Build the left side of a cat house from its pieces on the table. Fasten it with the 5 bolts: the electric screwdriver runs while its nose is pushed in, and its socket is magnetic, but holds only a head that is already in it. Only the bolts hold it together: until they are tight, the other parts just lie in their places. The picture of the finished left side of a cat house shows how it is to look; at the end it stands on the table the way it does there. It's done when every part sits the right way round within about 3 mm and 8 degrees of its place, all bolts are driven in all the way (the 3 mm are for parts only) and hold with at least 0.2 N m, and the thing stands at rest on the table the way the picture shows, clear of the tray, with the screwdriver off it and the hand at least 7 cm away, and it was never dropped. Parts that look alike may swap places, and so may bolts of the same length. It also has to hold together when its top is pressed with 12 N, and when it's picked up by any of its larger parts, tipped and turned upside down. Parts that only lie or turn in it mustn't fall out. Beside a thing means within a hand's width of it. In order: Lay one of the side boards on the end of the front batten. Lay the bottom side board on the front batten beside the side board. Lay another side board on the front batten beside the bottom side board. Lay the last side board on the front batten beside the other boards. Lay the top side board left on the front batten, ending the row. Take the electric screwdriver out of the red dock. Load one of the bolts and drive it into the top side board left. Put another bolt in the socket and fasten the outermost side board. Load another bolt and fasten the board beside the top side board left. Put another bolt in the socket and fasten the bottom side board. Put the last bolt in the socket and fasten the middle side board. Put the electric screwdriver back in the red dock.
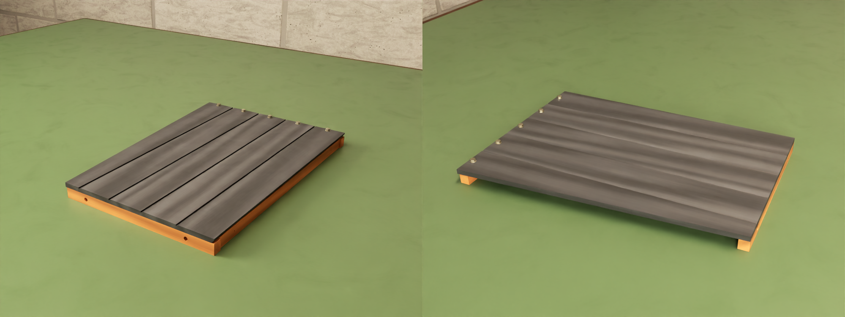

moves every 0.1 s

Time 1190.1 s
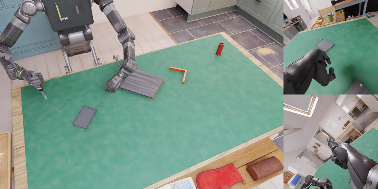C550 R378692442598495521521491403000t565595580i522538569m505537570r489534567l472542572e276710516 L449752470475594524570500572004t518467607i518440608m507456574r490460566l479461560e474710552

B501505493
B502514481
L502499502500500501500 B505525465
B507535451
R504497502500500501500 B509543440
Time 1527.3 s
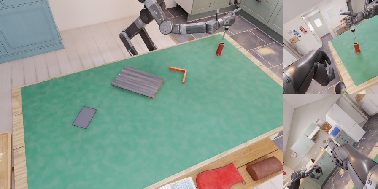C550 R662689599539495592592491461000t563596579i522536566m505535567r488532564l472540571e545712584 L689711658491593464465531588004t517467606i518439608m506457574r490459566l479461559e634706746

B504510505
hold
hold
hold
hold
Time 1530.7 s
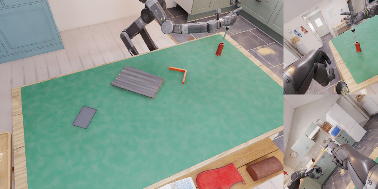C550 R663689600538495592592491461000t563596579i522536566m505535567r488532564l472540571e548712586 L691711660491593464464531588004t517467606i518439608m506457574r490459566l479461559e636705748

R496508494
R497510496
R498509499
R499505500500500500500
hold
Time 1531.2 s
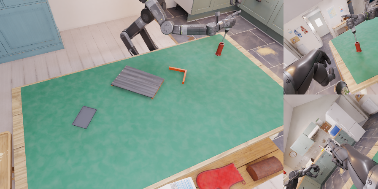C550 R663693598538495592592492461000t563596579i522536566m505535567r488532564l472540571e548713586 L691711660491593464464531588004t517467606i518439608m506457574r490459566l479461559e636706748

hold
R498498500
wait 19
R498500499
R498502498
R498505498
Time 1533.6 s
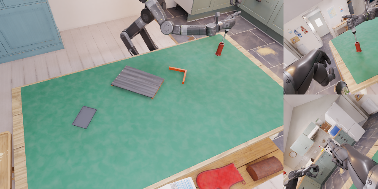C550 R663694598538495592592492461000t563596579i522536566m505535567r488532564l472540571e548714586 L691711660491593464464531588004t517467606i518439608m506457574r490459566l479461559e636705748

R498507498
R498508499
R498508499
R498507499
R499505499
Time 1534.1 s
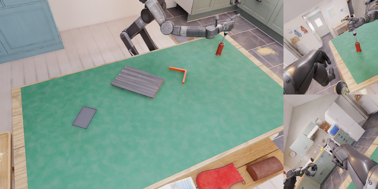C550 R662699597538495592592492461000t563596579i522536566m505535567r488532564l472540571e548715588 L691711660491593464464531588004t517467606i518439608m506457574r490459566l479461559e636705748

R499503500
R499501500
hold
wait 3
R499500500
R499504500
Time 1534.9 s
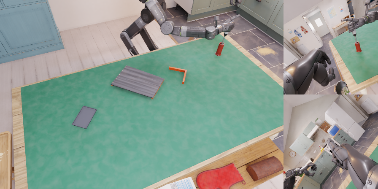C550 R663700597538495592592492461000t563596579i522536566m505535567r488532564l472540571e548715588 L691711660491593464464531588004t517467606i518439608m506457574r490459566l479461559e636705748

R498510501
R497519502
R497527502
R498530501
R499528500
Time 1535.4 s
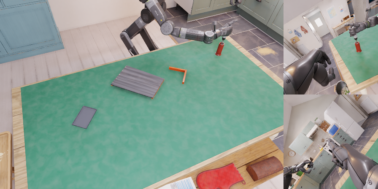C550 R662711598538495592592492461000t563596579i522536566m505535567r488532564l472540571e549717592 L691711660491593464464531588004t517467606i518439608m506457574r490459566l479461559e636706748

R500524500
R499518500
R499512500
R498507499
R498503500
